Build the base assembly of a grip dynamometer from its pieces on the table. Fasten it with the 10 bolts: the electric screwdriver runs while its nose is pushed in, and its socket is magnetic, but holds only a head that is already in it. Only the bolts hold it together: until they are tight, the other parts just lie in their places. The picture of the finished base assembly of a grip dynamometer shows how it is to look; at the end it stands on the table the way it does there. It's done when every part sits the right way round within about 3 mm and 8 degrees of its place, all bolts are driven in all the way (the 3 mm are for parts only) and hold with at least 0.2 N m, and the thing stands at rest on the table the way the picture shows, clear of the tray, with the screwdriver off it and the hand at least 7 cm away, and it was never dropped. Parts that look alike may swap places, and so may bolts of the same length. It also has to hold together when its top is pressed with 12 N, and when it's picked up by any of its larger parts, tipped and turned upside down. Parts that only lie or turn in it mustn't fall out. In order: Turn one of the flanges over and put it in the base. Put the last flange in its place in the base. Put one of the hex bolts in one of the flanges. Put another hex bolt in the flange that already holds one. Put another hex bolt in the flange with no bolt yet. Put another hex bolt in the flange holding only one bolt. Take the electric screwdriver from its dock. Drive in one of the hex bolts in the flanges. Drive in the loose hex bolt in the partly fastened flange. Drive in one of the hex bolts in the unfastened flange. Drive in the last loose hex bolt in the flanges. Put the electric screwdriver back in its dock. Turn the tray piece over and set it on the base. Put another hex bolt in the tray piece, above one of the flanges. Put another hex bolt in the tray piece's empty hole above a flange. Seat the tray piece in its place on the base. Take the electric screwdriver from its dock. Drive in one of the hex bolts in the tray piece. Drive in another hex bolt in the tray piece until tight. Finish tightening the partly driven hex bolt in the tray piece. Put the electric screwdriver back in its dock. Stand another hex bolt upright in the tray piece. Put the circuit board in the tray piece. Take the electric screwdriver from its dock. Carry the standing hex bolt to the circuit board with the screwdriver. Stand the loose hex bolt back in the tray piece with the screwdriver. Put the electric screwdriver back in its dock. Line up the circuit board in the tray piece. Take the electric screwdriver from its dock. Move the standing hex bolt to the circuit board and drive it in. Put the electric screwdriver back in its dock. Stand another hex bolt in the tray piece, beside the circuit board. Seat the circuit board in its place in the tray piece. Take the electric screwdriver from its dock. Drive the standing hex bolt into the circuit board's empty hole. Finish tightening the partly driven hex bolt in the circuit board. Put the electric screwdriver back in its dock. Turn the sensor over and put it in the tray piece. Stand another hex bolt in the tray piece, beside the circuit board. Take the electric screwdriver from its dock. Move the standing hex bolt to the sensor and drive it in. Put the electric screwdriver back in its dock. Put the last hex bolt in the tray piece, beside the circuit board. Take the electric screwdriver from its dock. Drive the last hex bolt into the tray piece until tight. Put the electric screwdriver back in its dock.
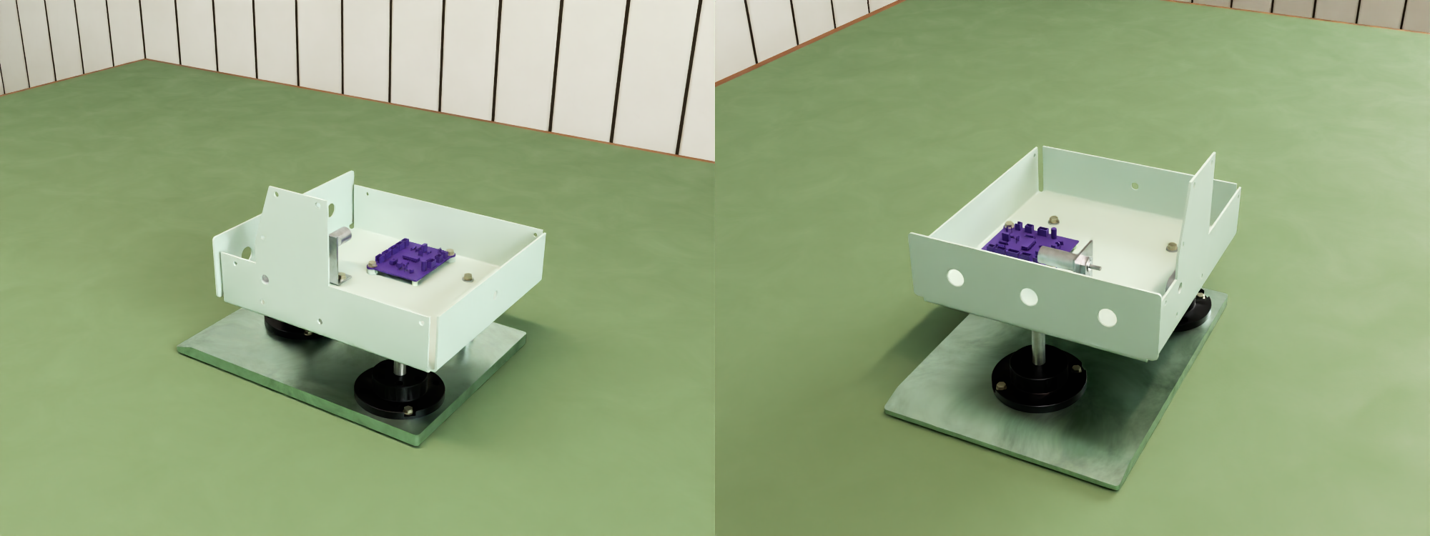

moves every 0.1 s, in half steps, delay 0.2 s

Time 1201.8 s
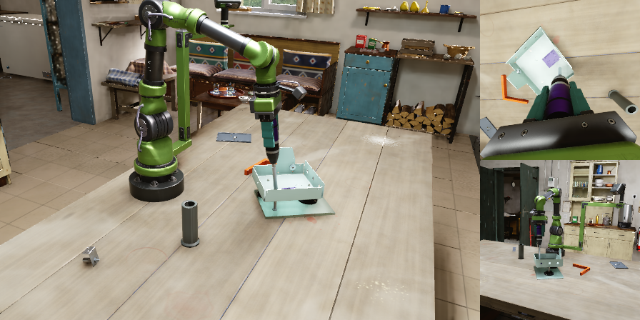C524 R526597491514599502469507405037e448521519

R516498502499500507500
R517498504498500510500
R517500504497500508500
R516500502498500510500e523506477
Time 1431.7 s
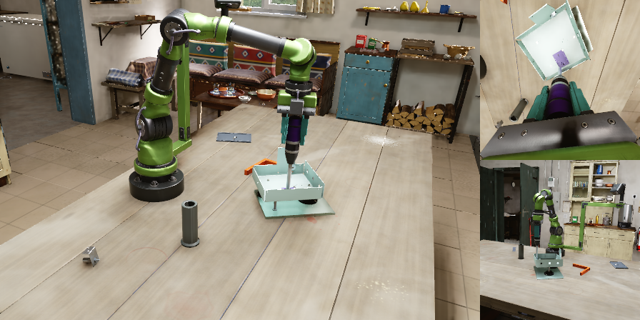C524 R539596488499600498599500486037e463527502

hold
R499500498
R499502498
hold
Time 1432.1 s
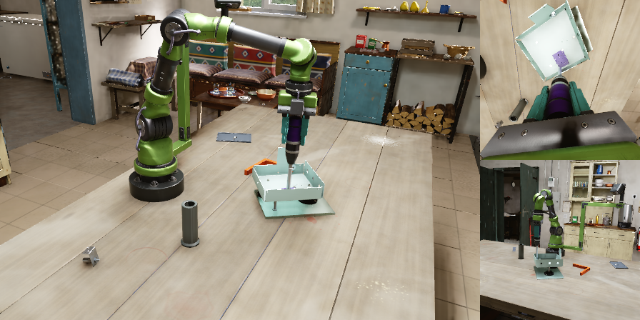C524 R539596488499600498599500486037e464527502

R500502500
hold
R500502500
hold
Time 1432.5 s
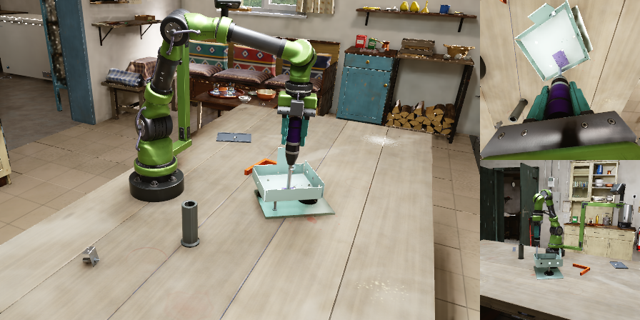C524 R539596488500600499599500486037e464527501

hold
hold
hold
hold
hold
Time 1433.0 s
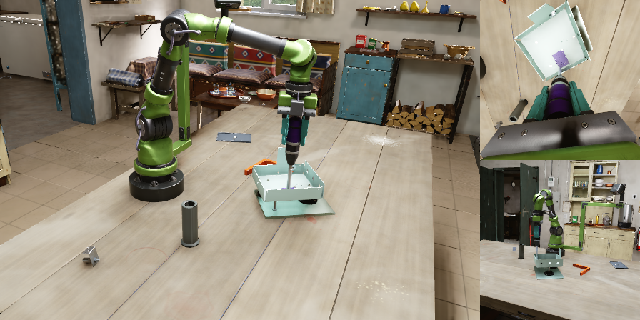C524 R539596488499600499599500486037e464527501

hold
hold
hold
hold
